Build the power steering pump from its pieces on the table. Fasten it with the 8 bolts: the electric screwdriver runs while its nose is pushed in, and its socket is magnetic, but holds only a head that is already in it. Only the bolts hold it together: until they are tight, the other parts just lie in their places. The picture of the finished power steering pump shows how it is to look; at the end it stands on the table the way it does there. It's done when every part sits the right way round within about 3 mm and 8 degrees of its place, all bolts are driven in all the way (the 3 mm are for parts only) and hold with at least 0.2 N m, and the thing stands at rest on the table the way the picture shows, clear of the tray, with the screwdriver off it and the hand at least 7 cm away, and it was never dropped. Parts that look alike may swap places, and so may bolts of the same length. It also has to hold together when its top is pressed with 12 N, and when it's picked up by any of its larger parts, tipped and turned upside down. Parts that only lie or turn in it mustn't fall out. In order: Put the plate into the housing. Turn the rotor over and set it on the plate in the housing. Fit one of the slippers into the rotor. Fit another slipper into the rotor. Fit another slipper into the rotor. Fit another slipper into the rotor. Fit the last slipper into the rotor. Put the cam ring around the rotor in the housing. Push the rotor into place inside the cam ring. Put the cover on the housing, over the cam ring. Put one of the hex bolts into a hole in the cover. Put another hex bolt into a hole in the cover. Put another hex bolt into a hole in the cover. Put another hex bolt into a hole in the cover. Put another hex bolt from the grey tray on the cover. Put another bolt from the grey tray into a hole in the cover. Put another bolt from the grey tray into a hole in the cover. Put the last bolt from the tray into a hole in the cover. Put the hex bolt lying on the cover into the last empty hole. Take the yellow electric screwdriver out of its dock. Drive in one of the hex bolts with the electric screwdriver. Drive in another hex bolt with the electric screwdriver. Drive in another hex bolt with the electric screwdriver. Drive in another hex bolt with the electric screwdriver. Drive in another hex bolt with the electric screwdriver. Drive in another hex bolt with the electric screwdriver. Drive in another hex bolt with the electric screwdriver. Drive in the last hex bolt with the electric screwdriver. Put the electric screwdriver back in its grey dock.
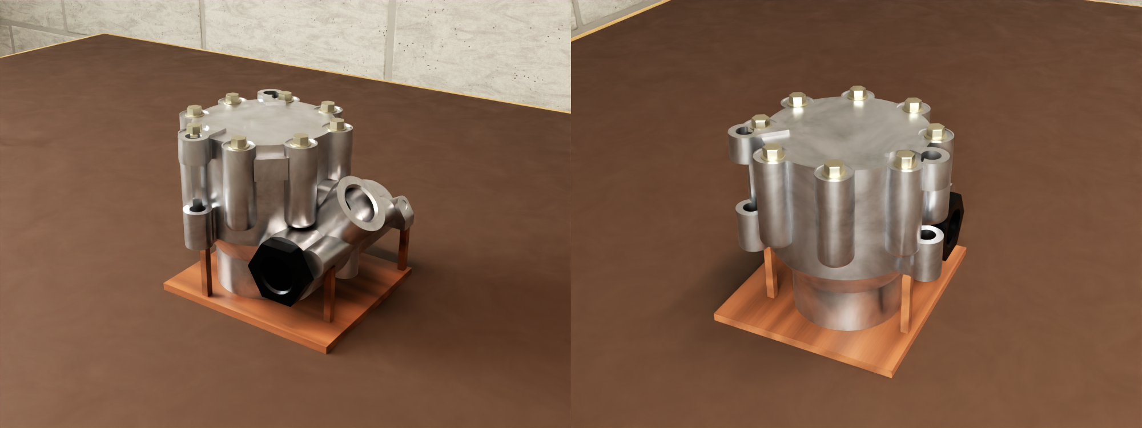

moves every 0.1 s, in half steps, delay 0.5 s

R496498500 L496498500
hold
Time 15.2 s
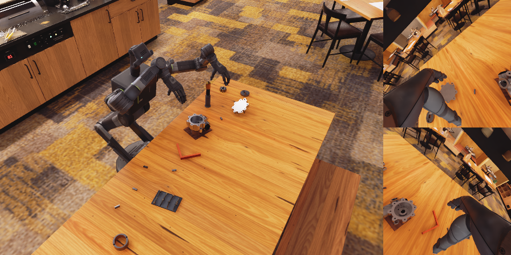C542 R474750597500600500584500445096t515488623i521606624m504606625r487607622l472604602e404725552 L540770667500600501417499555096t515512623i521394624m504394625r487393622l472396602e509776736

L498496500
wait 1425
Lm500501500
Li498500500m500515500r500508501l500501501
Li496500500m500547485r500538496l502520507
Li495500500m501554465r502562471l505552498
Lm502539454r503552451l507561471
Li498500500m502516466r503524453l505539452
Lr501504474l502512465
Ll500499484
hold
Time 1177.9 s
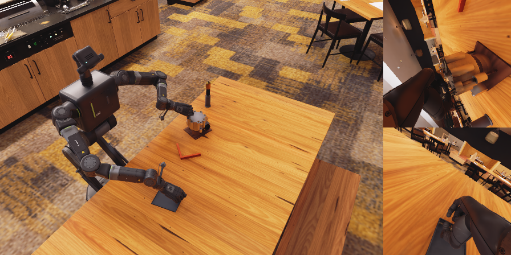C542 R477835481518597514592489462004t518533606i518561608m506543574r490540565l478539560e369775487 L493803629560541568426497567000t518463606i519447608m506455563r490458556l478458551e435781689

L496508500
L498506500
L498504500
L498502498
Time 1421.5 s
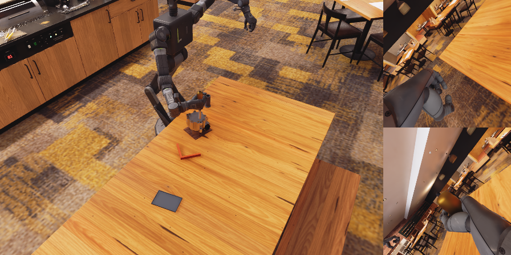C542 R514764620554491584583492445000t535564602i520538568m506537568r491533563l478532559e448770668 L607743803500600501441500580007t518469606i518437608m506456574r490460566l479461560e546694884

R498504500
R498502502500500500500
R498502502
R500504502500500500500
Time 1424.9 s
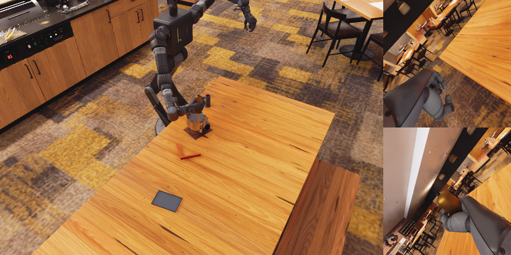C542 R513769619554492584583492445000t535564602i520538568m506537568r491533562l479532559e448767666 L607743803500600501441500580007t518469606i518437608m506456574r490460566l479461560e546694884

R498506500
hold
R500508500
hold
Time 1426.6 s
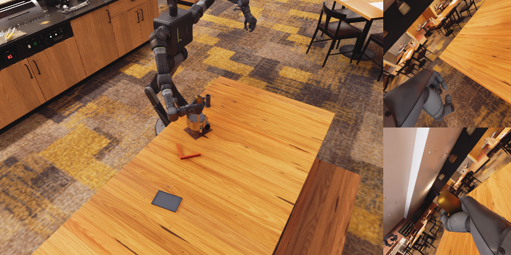C542 R513770619554492584583492445000t535564602i520538568m506537568r491533562l478532559e449767665 L607743803500600501441500580007t518469606i518437608m506456574r490460566l479461560e546694884

R498484500
R498476500r498511492
R498472502498500500500
R498474504l499509488
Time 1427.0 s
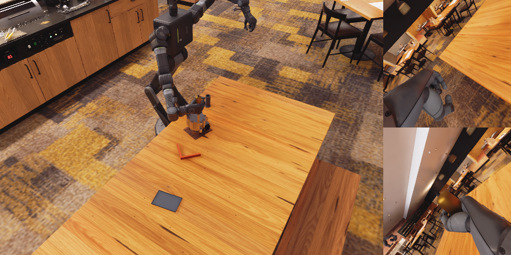C542 R514769620555493583583492445000t535564602i520538568m505537567r491533562l478532559e451768667 L607743803500600501441500580007t518469606i518437608m506456574r490460566l479461560e546694884

R500476504
R497484520
R490490540500500500500
R485494563r499511492l500509488
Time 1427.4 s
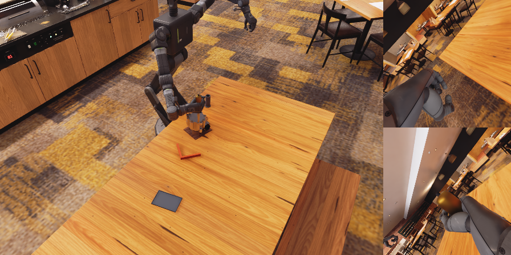C542 R514766619555492583583492445000t535564602i520538568m505537567r490533562l478532559e451768667 L607743803500600501441499580007t518469606i518437608m506456574r490460566l479461560e546694884

R481494575
R480494583
R480496581
R485500571m500509490
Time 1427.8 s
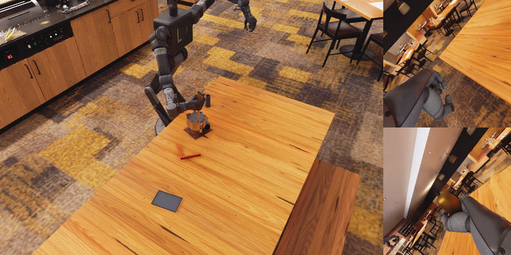C542 R513764623554492584583492445000t535564602i520538568m505537567r490533562l478532559e451773671 L607743803500600501441499580007t518469606i518437608m506456574r490460566l479461560e546694884

R487504557
R492510536
R495518518
R498516504
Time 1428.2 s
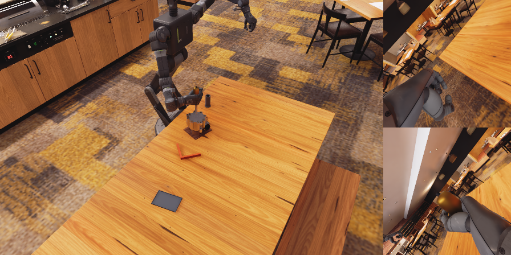C542 R510763638555492583583492445000t535564602i520538568m505537567r491533562l478532559e448786685 L607743803500600501441500580007t518469606i518437608m506456574r490460566l479461560e546694884

R500512500
R500504500
R500504500
R498506500500500500500
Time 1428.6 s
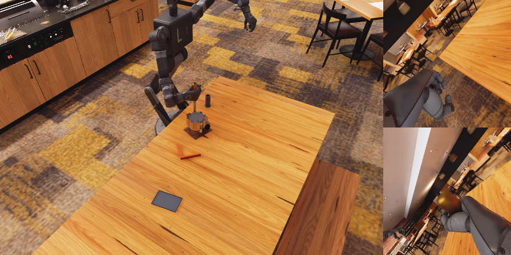C542 R508765646555492583583492445000t535564602i520538568m506537567r491533562l478532559e446791693 L607743803500600501441500580007t518469606i518437608m506456574r490460566l479461560e546694884

R498508500502500498500
R498510498
R500510498
R500510498504500500500
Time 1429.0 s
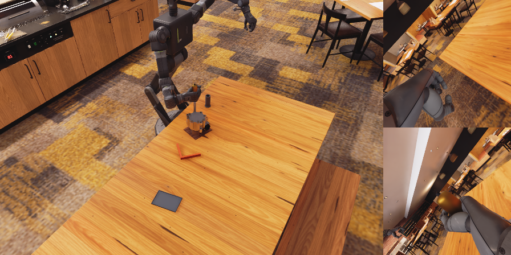C542 R508767647554492584583492445000t535564602i520538568m506537567r491533562l478532559e446791693 L607743803500600501441500580007t518469606i518437608m506456574r490460566l479461560e546694884

hold
Ri501506488
R500508502
Rm499509490
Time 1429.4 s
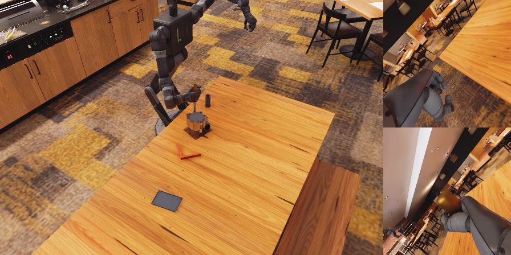C542 R508767646554492584583491445000t535564602i520538568m506537568r491533562l478532559e446791693 L607743803500600501441500580007t518469606i518437608m506456574r490460566l479461560e546694884

hold
hold
R500508500
hold
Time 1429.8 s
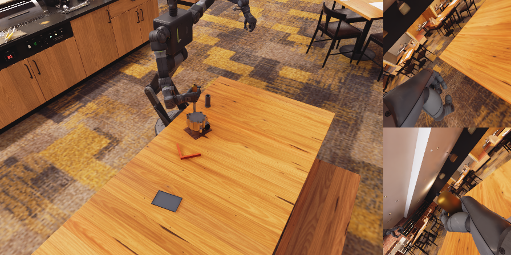C542 R508768647555493583583492445000t535564602i520538568m506537567r491533562l478532559e446791693 L607743804500600501441500580007t518469606i518437608m506456574r490460566l479461560e546694884

hold
hold
hold
hold
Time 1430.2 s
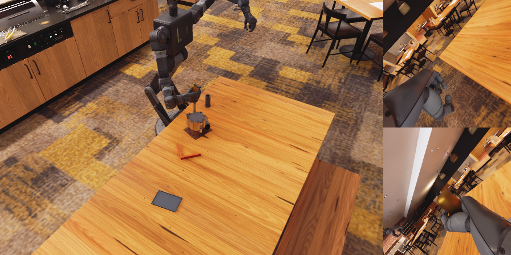C542 R507768646554493584583491445000t535564602i520538568m505537568r491533562l478532559e446791693 L607743803500600501441500581007t518469606i518437608m506456574r490460566l479461560e546694884

hold
Ri500507489
Rl500509488
hold
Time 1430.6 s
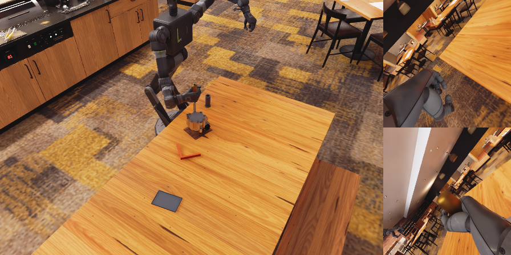C542 R508768647555493584583491445000t535564602i520538568m505537567r491533562l478532559e446791694 L607743804500600501441500580007t518469606i518437608m506456574r490460566l479461560e546694885

hold
hold
hold
hold
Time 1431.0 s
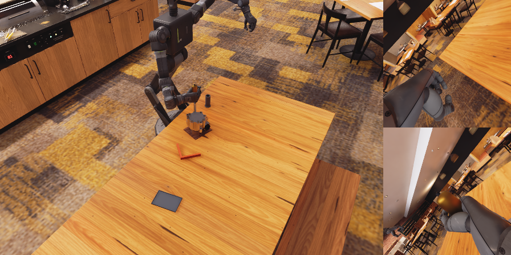C542 R508768646554493584583490445000t535564602i520538568m505537568r491533562l478532559e446791693 L607743803500600501441500581007t518469606i518437608m506456574r490460566l479461560e546694884

hold
hold
hold
hold
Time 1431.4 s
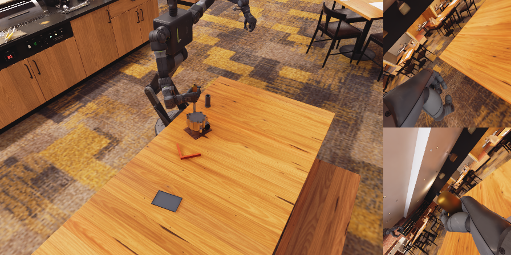C542 R508768647555493583583492445000t535564602i520538568m505537567r491533562l478532559e446791694 L607743804500600501441500580007t518469606i518437608m506456574r490460566l479461560e546694884

hold
hold
hold
hold
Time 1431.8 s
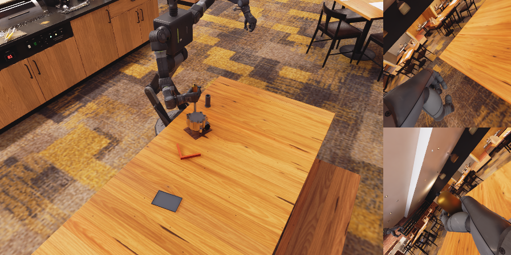C542 R508768646554493584583490445000t535564602i520538568m505537568r491533562l478532559e446791693 L607743803500600501441500581007t518469606i518437608m506456574r490460566l479461560e546694884

R500508496
hold
hold
hold
